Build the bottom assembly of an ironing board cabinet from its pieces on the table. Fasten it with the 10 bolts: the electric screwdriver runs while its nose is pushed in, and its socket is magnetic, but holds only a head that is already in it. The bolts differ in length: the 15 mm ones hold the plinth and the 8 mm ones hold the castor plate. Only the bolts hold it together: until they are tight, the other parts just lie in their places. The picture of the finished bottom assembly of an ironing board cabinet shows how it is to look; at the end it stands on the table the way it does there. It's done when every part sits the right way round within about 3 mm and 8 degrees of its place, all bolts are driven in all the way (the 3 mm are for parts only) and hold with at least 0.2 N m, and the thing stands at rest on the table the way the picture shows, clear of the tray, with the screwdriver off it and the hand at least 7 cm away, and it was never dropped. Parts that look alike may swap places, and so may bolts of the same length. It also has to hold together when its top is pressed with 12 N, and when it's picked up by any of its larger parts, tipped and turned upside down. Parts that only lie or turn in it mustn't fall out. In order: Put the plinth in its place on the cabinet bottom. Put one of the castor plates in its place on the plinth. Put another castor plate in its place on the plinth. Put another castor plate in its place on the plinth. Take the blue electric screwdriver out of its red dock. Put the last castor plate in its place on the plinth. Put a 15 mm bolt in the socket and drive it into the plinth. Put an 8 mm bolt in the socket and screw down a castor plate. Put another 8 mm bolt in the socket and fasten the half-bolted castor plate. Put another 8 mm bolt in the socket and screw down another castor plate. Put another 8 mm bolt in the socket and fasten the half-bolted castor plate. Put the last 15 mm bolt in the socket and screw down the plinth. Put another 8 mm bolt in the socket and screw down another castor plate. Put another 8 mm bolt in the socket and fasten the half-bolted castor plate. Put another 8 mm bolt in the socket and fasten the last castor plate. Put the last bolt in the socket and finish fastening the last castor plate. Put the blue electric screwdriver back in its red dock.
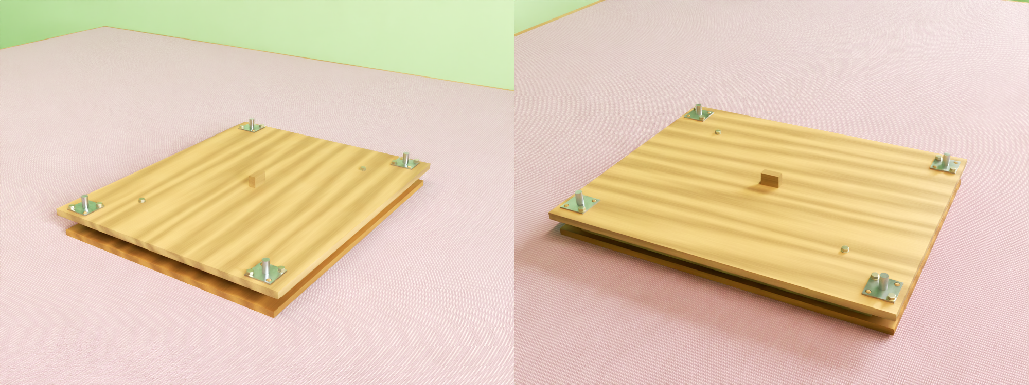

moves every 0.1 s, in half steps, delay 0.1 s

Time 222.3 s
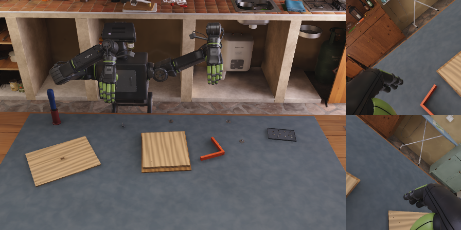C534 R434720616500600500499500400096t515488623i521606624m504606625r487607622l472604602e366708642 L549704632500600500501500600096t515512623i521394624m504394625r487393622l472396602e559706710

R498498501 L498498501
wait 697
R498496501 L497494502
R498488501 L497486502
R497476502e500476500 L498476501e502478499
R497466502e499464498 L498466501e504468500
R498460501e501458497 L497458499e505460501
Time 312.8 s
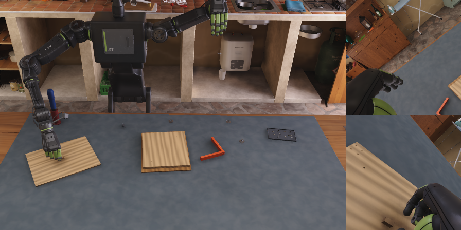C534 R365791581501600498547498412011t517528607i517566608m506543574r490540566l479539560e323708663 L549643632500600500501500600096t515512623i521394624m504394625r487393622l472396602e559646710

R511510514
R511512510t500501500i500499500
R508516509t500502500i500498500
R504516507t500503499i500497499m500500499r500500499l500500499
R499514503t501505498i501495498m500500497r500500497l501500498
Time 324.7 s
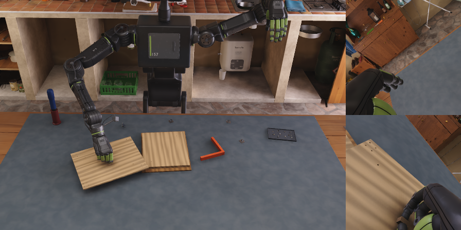C534 R429787570501600499547498412000t518536607i519555608m507545563r490543556l478542551e381705651 L610644618500600500501500600096t515512623i521394624m504394625r487393622l472396602e619646697

hold
hold
hold
hold
hold
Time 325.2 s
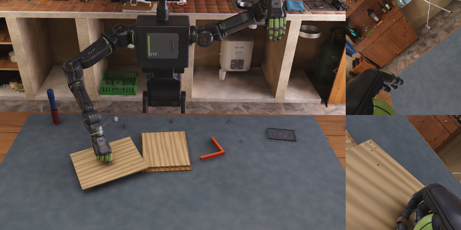C534 R428787570501600498547498412000t518536607i519555608m507545563r490543556l478542551e381705650 L609643618500600500501500600096t515512623i521394624m504394625r487393622l472396602e619646696

hold
hold
hold
hold
hold
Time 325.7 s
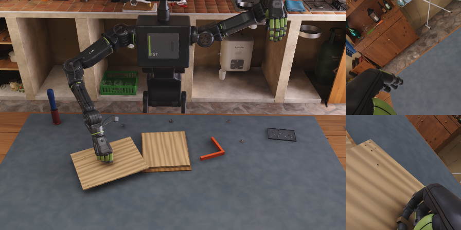C534 R428787570501600498547498412000t518536607i519555608m507545563r490543556l478542551e381705650 L609643618500600500501500600096t515512623i521394624m504394625r487393622l472396602e619646696

hold
hold
hold
hold
Rt502517490
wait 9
R502494503500498500500
R506492506500496500500
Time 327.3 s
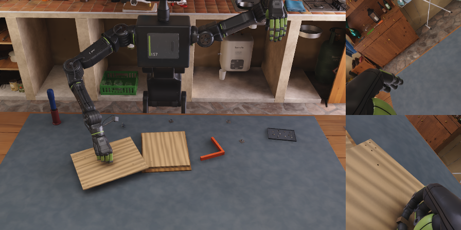C534 R428787570501600499547498412000t518536607i519555608m507545563r490543556l478542551e381705650 L609643618500600500501500600096t515512623i521394624m504394625r487393622l472396602e619646696

R514486508500492500500
R522482513500488500500i504482484
R533478515500484500500
R542478519500480500500
R549478522500476500500
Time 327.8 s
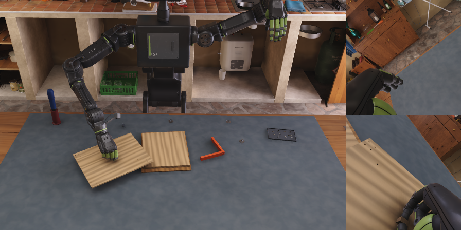C534 R434784573501600499556498417000t518536607i519555608m507545563r490543556l478542551e381704650 L609643618500600500501500600096t515512623i521394624m504394625r487393622l472396602e619646696

R551482523500474500500
R554486523499474498500
R555490525499474498500
R554494528500474500500
R557496528500474500500e519500481
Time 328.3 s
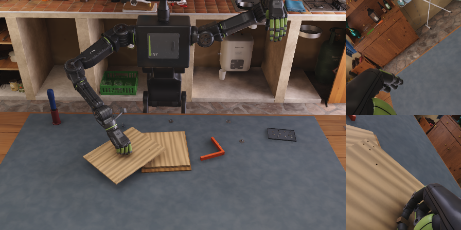C534 R450781579502600499576498435000t518536607i519554608m507545563r490543556l478542551e384705647 L609643618500600500501500600096t515512623i521394624m504394625r487393622l472396602e619646696

R556496527500474500500
R556494527500474500500
R556494527500474500500
R556494527499474498500
R556496527499474498500
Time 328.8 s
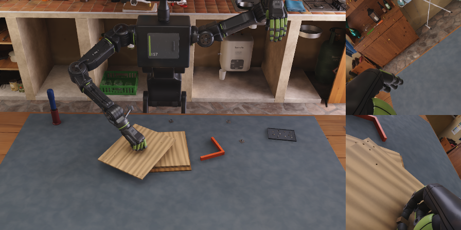C534 R466781586502600499590498456000t518536607i519554608m507545563r490543556l478542551e390706642 L609643618500600500501500600096t515512623i521394624m504394625r487393622l472396602e619646696

R554496528500474500500
R554496528500474500500
R554496528500474500500e536504478
R554498528500474500500
R555498525500474500500
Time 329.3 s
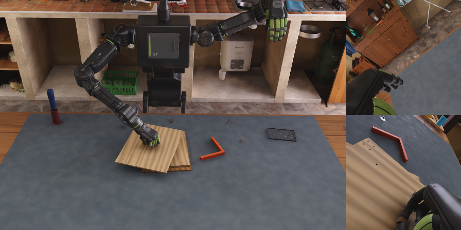C534 R481781593502600500598498479000t518536607i519554608m507545563r490543556l478542551e399708637 L609643618500600500501500600096t515512623i521394624m504394625r487393622l472396602e619646696

R552502524502474499500
R551506525501476497500
R543510525499480498500
R536514520498482501500
R527514514500486500500
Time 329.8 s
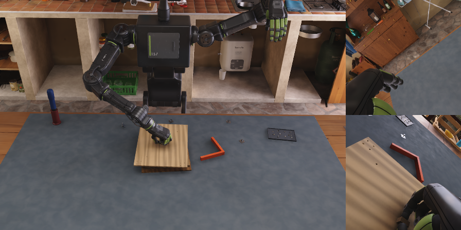C534 R494784598502600501600498500000t518536607i519554608m507545563r490543556l478542551e409713633 L609643618500600500501500600096t515512623i521394624m504394625r487393622l472396602e619646696

R519514512500490500500
R507510507
R500506504
R498502501499500498500
hold
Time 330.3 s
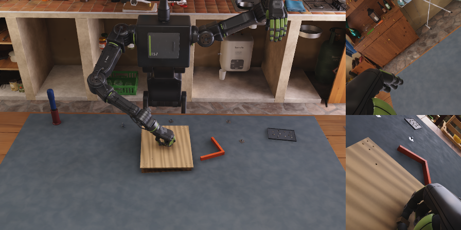C534 R497788600502600501600498505000t518536607i519554608m507545563r490543556l478542551e412715633 L609643618500600500501500600096t515512623i521394624m504394625r487393622l472396602e619646696

hold
hold
hold
hold
hold
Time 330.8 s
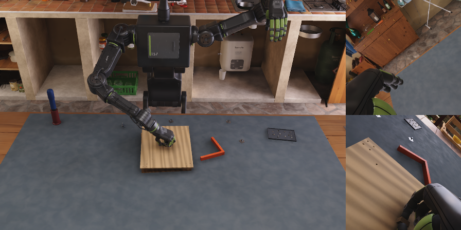C534 R497788600502600501600498505000t518536607i519554608m507545563r490543556l478542551e412715634 L609643618500600500501500600096t515512623i521394624m504394625r487393622l472396602e619646696

hold
hold
hold
hold
hold
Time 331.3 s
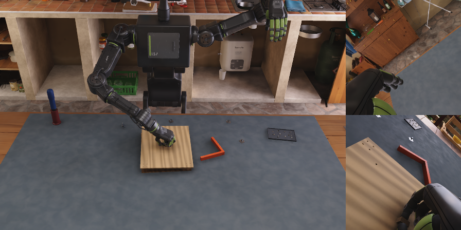C534 R497788600502600501600498505000t518536607i519554608m507545563r490543556l478542551e412715634 L609643618500600500501500600096t515512623i521394624m504394625r487393622l472396602e619646696

hold
hold
hold
Ri504482484
hold
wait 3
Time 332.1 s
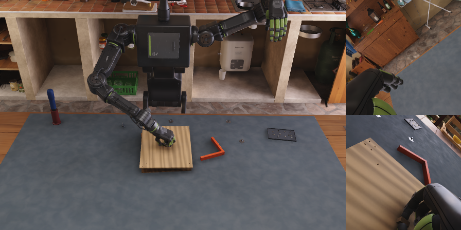C534 R497788600502600501600498505000t518536607i519554608m507545563r490543556l478542551e412715634 L609643618500600500501500600096t515512623i521394624m504394625r487393622l472396602e619646696

hold
hold
hold
hold
hold
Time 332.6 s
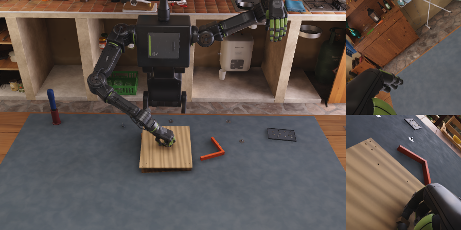C534 R497788600502600501600498505000t518536607i519554608m507545563r490543556l478542551e412715634 L609643618500600500501500600096t515512623i521394624m504394625r487393622l472396602e619646696

hold
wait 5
R498496504
R495498503500498500500
R491502505500496500500e501498497
R490504506500496500500
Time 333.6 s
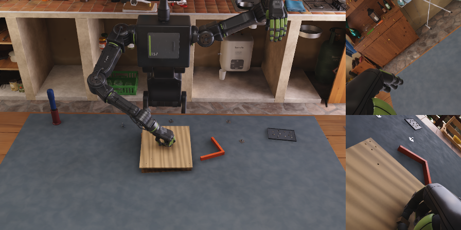C534 R497788600502600501600498506000t518536607i519554608m507545563r490543556l478542551e412715634 L609643618500600500501500600096t515512623i521394624m504394625r487393622l472396602e619646696

R491504505500496500500
R493502504
R496502505
R498500504
R499500503
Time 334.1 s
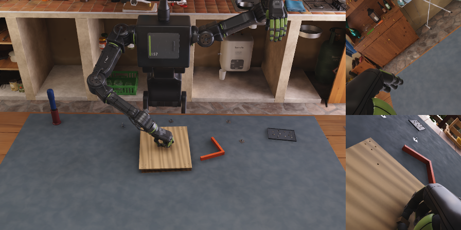C534 R495790601502600501600498508000t518536607i519554608m507545563r490543556l478542551e412716634 L609643618500600500501500600096t515512623i521394624m504394625r487393622l472396602e619646696

R498500501
R498500501
R498500501
hold
hold
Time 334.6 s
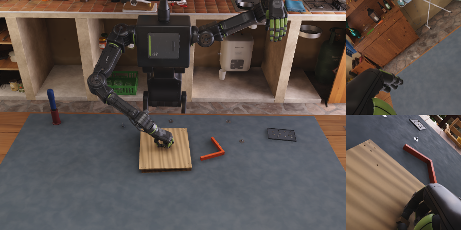C534 R495791601502600501600498508000t518536607i519554608m507545563r490543556l478542551e412717634 L609643618500600500501500600096t515512623i521394624m504394625r487393622l472396602e619646696

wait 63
R497498502
R498498504
R497498507
R495498508
R495498508500498500500
R497498507
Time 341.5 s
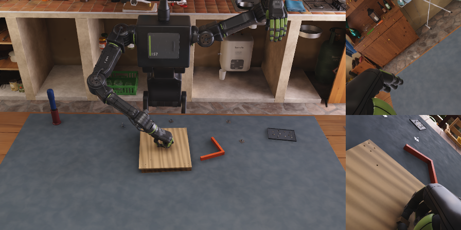C534 R495791602502600501600498509000t518536607i519555608m507545563r490543556l478542551e411717635 L609643618500600500501500600096t515512623i521394624m504394625r487393622l472396602e619646696

hold
R499498505
hold
R498498504
R498498501
R499498498500498500500
R501498497500496500500
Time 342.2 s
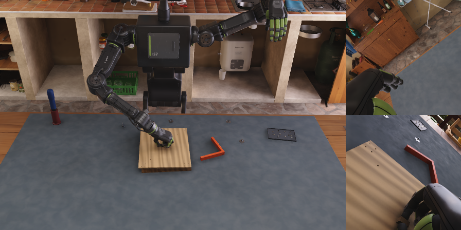C534 R495791602502600501600498510000t518536607i519554608m507545563r490543556l478542551e412717634 L609643618500600500501500600096t515512623i521394624m504394625r487393622l472396602e619646696

R501498495499494498500
hold
R500498496500496500500
R500500496500496500500
R501500495500496500500
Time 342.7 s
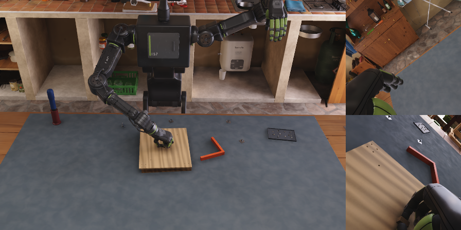C534 R495791601502600501599498514000t519536607i519554608m507545563r490543556l478542551e413717634 L609643618500600500501500600096t515512623i521394624m504394625r487393622l472396602e619646696

hold
hold
R500496500499502498500
R497498502499504498500t501519488i503485491
R497498502500504500500t501519487
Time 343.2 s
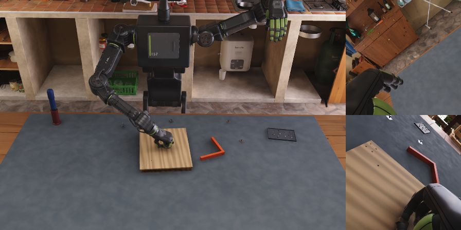C534 R496791601502600501599498514000t519537607i519552606m507545563r490543556l478542551e413717634 L609643618500600500501500600096t515512623i521394624m504394625r487393622l472396602e619646696

R496498505500502500500
Ri503485489
Rt502520487i504484489
R498500504500500500500
hold
Ri504483488
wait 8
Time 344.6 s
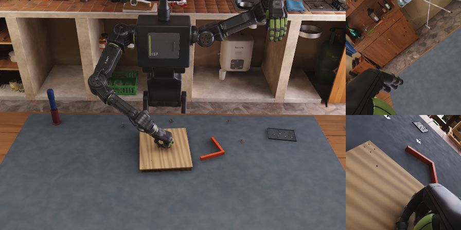C534 R495791601502600501599498512000t519538607i519552607m507545563r490543556l478542551e413717634 L609643618500600500501500600096t515512623i521394624m504394625r487393622l472396602e619646696

hold
hold
hold
hold
hold
hold
hold
hold
hold
hold
hold
hold
hold
hold
hold
hold
hold
hold
hold
hold
hold
hold
hold
hold
hold
hold
hold
hold
hold
hold
Ri504483487
R498500504
R499500505500498500500
hold
hold
hold
hold
R498500504500500500500
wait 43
R499500505
hold
R500500507500498500500
hold
R499500505t502520486i504483488
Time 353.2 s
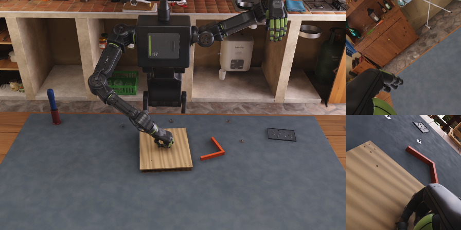C534 R496791601502600501599498513000t518538607i519552607m507545563r490543556l478542551e413717634 L609643618500600500501500600096t515512623i521394624m504394625r487393622l472396602e619646696

hold
R498500504500500500500
R497500502
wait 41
R499500503
Ri504483487
R501500502
hold
R499500503
hold
hold
hold
hold
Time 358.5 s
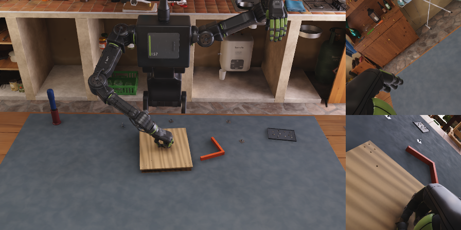C534 R496791601501600501599498513000t518538607i519552607m507545563r490543556l478542551e413717634 L609643618500600500501500600096t515512623i521394624m504394625r487393622l472396602e619646696

hold
hold
hold
hold
hold
hold
hold
hold
hold
hold
hold
hold
hold
hold
hold
hold
hold
hold
hold
hold
hold
hold
hold
hold
hold
hold
hold
hold
hold
hold
hold
hold
hold
hold
hold
hold
hold
hold
hold
hold
hold
hold
hold
R501498502
hold
R502500503
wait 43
R501498502
hold
hold
R502498503
R504498502
hold
hold
R502498503
hold
hold
hold
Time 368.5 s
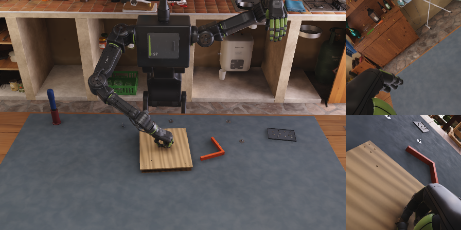C534 R496791601501600501599498513000t518537607i519551607m507545563r490543556l478542551e413717634 L609643618500600500501500600096t515512623i521394624m504394625r487393622l472396602e619646696

hold
hold
hold
hold
hold
hold
hold
hold
hold
hold
hold
hold
hold
hold
hold
hold
hold
hold
hold
hold
hold
hold
hold
hold
hold
hold
hold
hold
hold
hold
hold
hold
hold
hold
hold
hold
hold
hold
hold
hold
hold
R504498502
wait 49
R504496502
hold
R507496503
hold
R504498502
Rt502522486i504484488
hold
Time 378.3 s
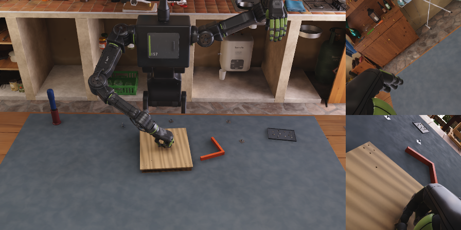C534 R496790601502600501599498513000t518536607i520550607m507545563r490543556l478542551e413717634 L609643618500600500501500600096t515512623i521394624m504394625r487393622l472396602e619646696

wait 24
Rt502522485
hold
hold
hold
hold
hold
hold
hold
hold
hold
hold
hold
hold
hold
hold
hold
R499502503
R499500503
hold
R499498503
hold
hold
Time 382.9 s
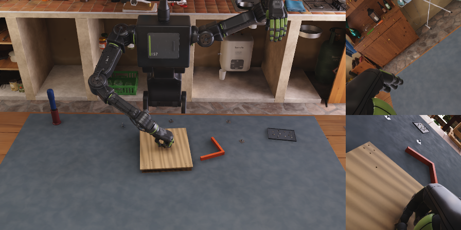C534 R496790601502600501599498513000t518536608i520550607m507545563r490543556l478542551e413717634 L609643618500600500501500600096t515512623i521394624m504394625r487393622l472396602e619646696

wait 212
R499502503t501514492i502490493
R499500503t500503499i500498499
Rt500498500i500502500
Rt500496500i499504501
Rt500493500i498511501m500500502r500499502l500499501
Rt499485498i498517500m500499506r500499505l500498504
Rt499491499r500497506l500499504
Rt499497499i499507500m500500506r500498506l500499505
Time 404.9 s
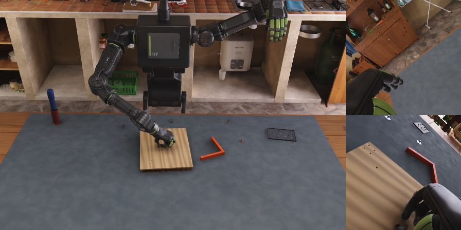C534 R497790601502600501599498513015t518524607i518565607m507544567r490542559l478540553e413717634 L609643618500600500501500600096t515512623i521394624m504394625r487393622l472396602e619646696

Rt500502500m500500506r500499505l500499504
Rl501499504
Rr500500502
R498500501
R498502501
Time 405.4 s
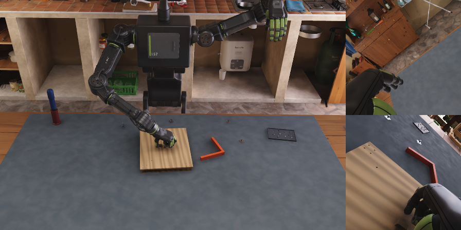C534 R496790601502600501599498513016t517525607i517568608m507544574r490540566l479539559e413717634 L609643618500600500501500600096t515512623i521394624m504394625r487393622l472396602e619646696

R498502501
R498498501
R498488501
R498478501e495484491
R498466501
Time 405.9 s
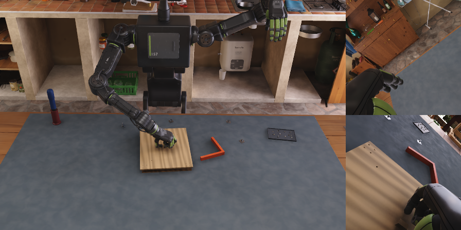C534 R496790601502600501599498513016t517525607i517568608m507544574r490540566l479539559e413716633 L609643618500600500501500600096t515512623i521394624m504394625r487393622l472396602e619646696

R497462502
R498468501
R499480503
hold
hold
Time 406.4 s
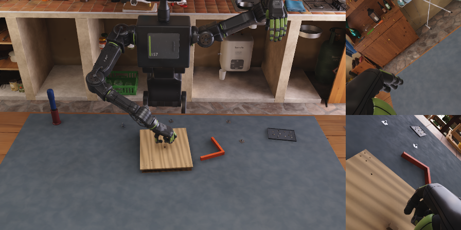C534 R496783601502600501599498513016t517525607i517568608m507544574r490540566l479539559e411712632 L609643618500600500501500600096t515512623i521394624m504394625r487393622l472396602e619646696

hold
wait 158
Lm500502500
Li498500500m500519499r500511501l500502501
Li496500500m500544485r500542494l502524507
Li495500500m502554462r502563467l506554496
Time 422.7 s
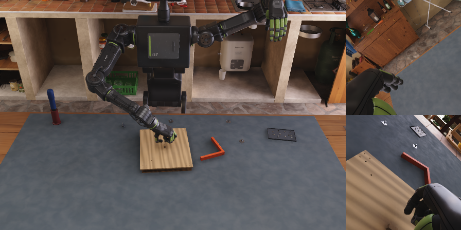C534 R496783601502600501599498513016t517525607i517568608m507544574r490540566l479539559e411712632 L609643618500600500501500600096t515512623i520394624m504408625r487402622l472398604e619646696

Lm502539457r503548448l507560467
Li498500500m502515471l504536455
Ll501509467
Lm500501494l500499488
Lm500500496r500500495l501499495
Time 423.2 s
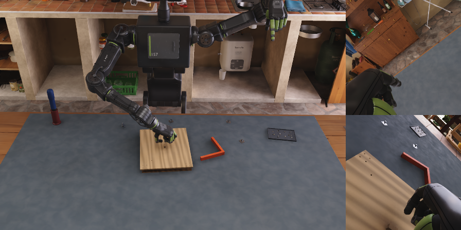C534 R496783601502600501599498513016t517525607i517568608m507544574r490540566l479539559e411712632 L609643618500600500501500600072t515512623i515395624m506456578r490460570l478462564e619646696

Lm500500497l501499496
Lr500500498l501500498
Lt500488502i500511502r500500499l500500499
hold
Lt500488500i500513499
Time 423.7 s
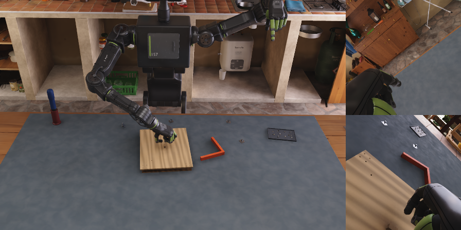C534 R496783601502600501599498513016t517525607i517568608m507544574r490540566l479539559e411712632 L609643618500600500501500600067t515509624i515398625m506456575r490460566l479461560e619646696

Lt500492496i500511492
Lt500491490i500512486
Lt501488483i501511484
Lt501490486i501510490
Lt500488491i501510496
